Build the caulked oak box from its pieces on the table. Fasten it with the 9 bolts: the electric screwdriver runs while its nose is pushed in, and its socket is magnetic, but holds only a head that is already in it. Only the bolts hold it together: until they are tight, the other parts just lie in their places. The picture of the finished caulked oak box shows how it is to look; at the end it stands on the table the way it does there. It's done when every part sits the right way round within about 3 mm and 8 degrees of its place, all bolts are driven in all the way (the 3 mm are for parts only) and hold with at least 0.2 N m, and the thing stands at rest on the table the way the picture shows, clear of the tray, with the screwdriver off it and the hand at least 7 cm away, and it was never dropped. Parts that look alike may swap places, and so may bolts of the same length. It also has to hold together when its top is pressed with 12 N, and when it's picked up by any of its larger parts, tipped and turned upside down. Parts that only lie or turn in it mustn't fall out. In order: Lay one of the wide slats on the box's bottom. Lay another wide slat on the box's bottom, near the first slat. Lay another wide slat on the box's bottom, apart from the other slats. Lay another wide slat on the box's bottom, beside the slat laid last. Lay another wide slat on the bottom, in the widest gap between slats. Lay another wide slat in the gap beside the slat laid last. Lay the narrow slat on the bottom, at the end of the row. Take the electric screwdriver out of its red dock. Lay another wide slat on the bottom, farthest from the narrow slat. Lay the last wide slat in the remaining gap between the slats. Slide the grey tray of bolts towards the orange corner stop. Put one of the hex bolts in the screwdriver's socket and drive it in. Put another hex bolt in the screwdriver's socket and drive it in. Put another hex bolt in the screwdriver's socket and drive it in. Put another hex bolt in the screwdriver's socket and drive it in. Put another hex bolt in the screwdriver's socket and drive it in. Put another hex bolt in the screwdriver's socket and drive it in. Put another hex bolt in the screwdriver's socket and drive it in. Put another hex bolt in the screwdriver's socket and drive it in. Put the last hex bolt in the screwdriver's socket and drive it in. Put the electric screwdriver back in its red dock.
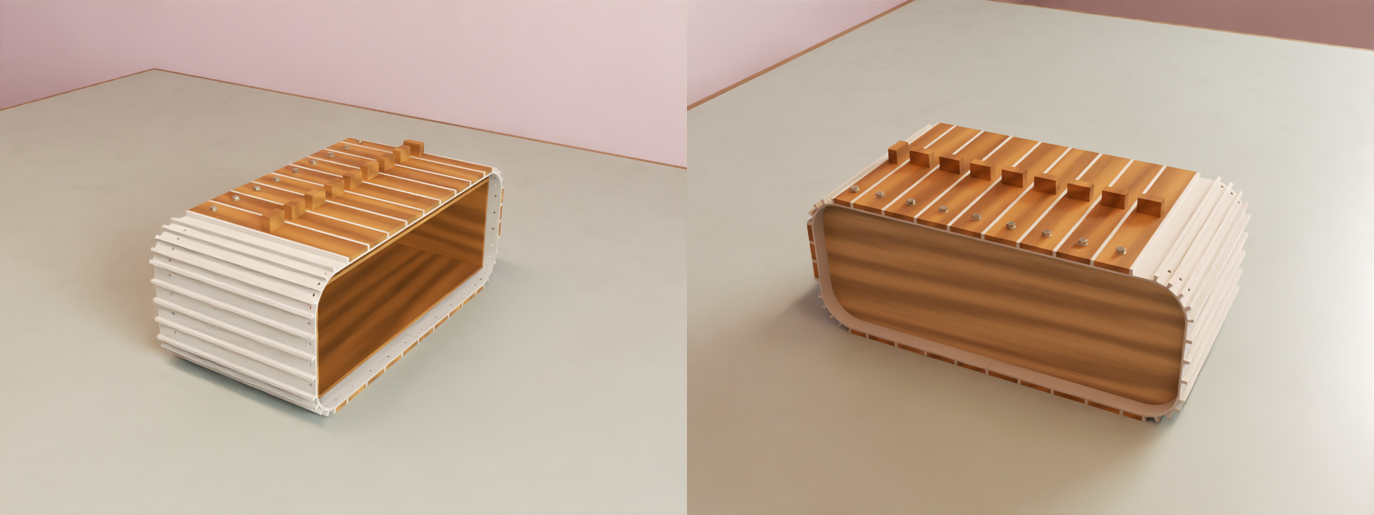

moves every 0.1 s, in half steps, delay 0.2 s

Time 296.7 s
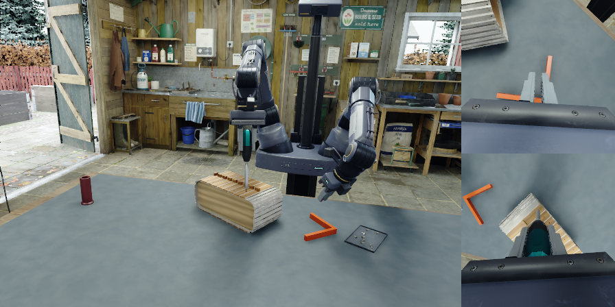C516 R515570510502599485401500485031e524490595 L583614510478584549590499543009e618521545

L532510493472568498500e480478524
L530510492475570502500
L528508493476570504500
L525508494480568506500
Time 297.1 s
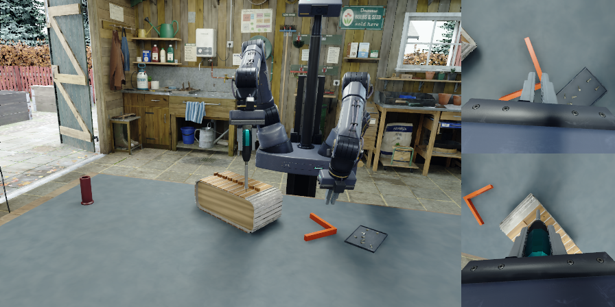C516 R515570510502599485401500485031e524490595 L590616508503594534600499494009e613516550

L525508494483570508500
L525510494487572509500
L525510494489572510500
L524510496490574511500
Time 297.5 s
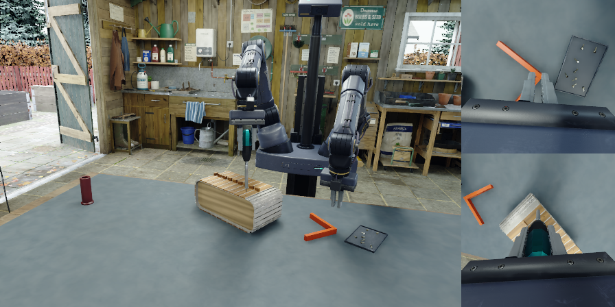C516 R515570510502599485401500485031e524490595 L595618507511598515583499444009e615510553

L523508498493574510500
L523508498496570509500
L523508498498572508500
L523508498499574506500
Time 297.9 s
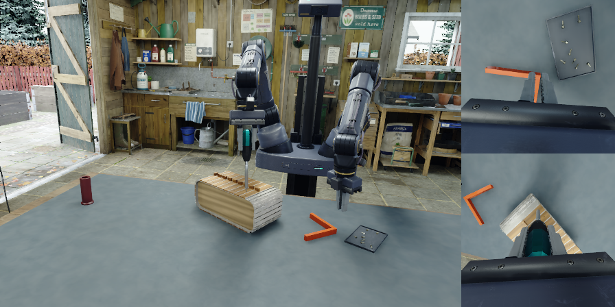C516 R515570510502599485401500485031e524490595 L600621506508600503542499409009e623507553

L523508498499574506500
L525512498500572504500
L527512499501572503500
L527512499501574503500
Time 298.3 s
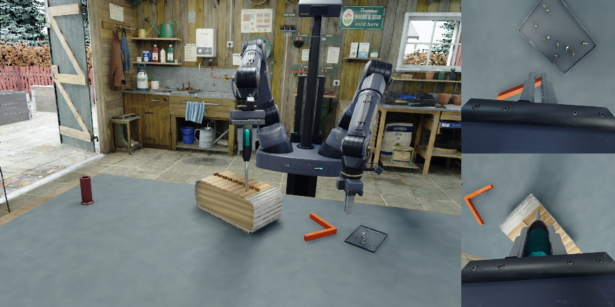C516 R515570510502599485401500485031e524490595 L605623505503600499488500401009e634507550

L528514497501572503500e535514487
L529516498500572500500
L529518498500572500500
L527520499500568500500
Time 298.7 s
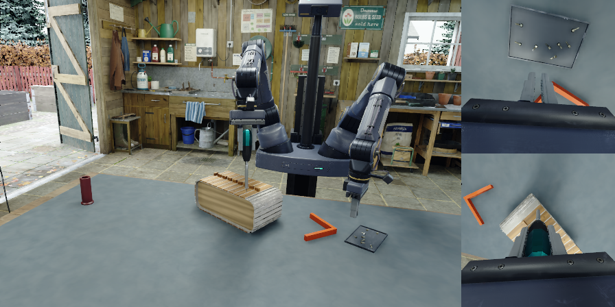C516 R515570510502599485401500485031e524490595 L611626504500600500438500421009e642510548

L525518498500554500500
L517518501500536500500
L511518501500518500500
L505514503
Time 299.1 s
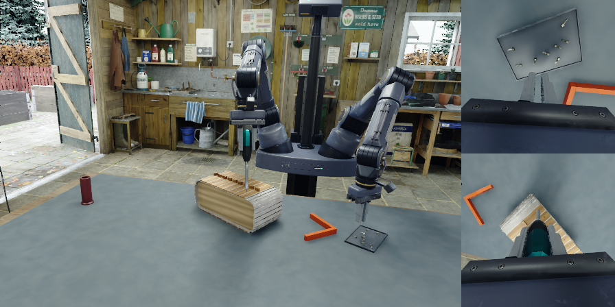C516 R515570510502599485401500485031e524490595 L616630503500600500409500459009e649514545

hold
hold
hold
hold
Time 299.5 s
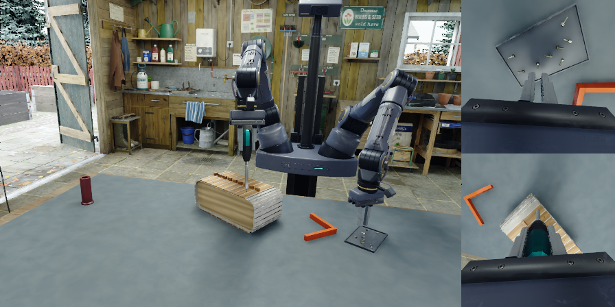C516 R515570510502599485401500485031e524490595 L618633503500600500406500467009e650516544

hold
hold
hold
hold
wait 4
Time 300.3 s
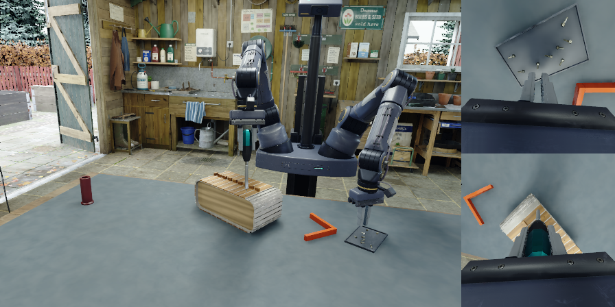C516 R515570510502599485401500485031e524490595 L618633503500600500406500466009e650516544

hold
hold
hold
hold
hold
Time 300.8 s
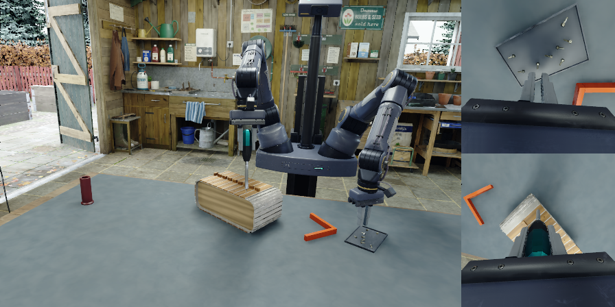C516 R515570510502599485401500485031e524490595 L618633503500600500406500466009e650516544

hold
hold
hold
hold
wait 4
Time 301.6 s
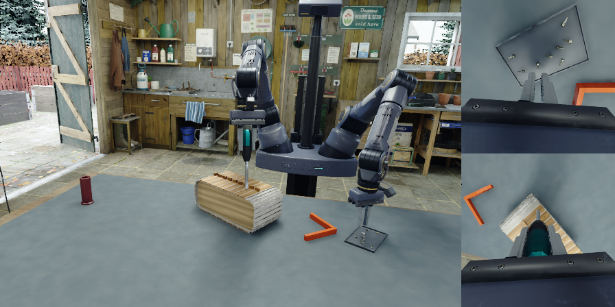C516 R515570510502599485401500485031e524490595 L618633503500600500406500466009e650516544

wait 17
R501498503 L502500501
R500504504 L502512501
R499508506 L502522501499500502500
R499510506 L502524501
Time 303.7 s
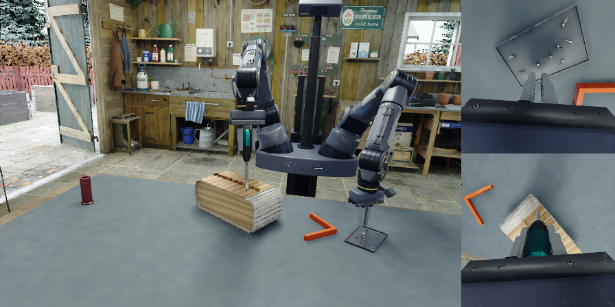C516 R515571511502599485401500485031e524490595 L618634503500600500406500466009e650516544

R498508504 L504520502
R500506504 L502516501
L501512503
R502500501 L501508503
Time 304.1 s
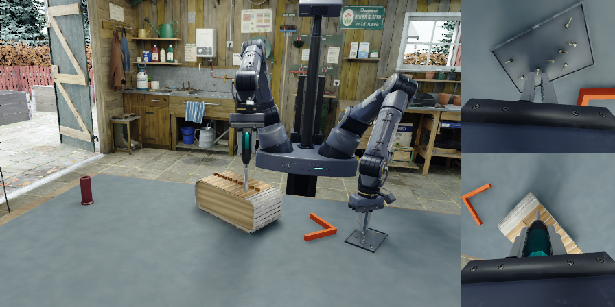C516 R515573511502599485401500486031e523490595 L619639503499600500406499466009e650519542

R501500498 L499504502
L500502500
hold
L501500503
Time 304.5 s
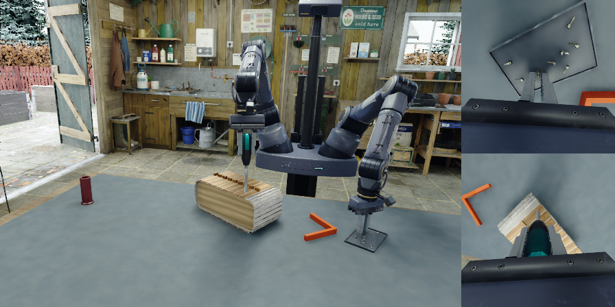C516 R515574511502599485401500485031e523491594 L618640503499600500406499466009e650520541

L499500502500500500490
R499498502
hold
hold
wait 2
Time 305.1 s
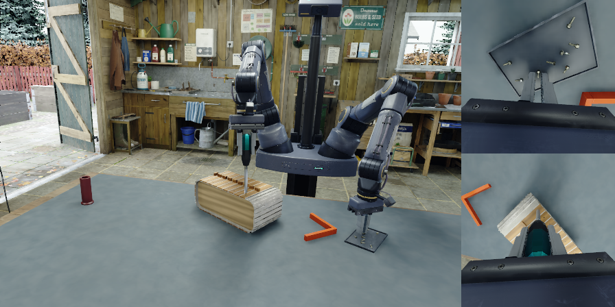C516 R515574511502599485401500485031e523491594 L618641503499600500406499466007e650521541

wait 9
L501498503
hold
hold
hold
R501498503 L500494500
R501500503 L500488500
